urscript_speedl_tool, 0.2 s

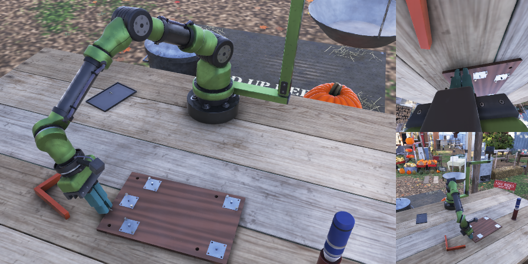R -234 714 592, 39 91 -13, 31 0 95, 7. Camera 1502, -1 64 77, 100 1 0

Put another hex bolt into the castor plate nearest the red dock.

speedl(in_tool([-0.146, -0.003, 0.015, -0.05, 0.53, -0.19]), a=5)
rq_move(234)
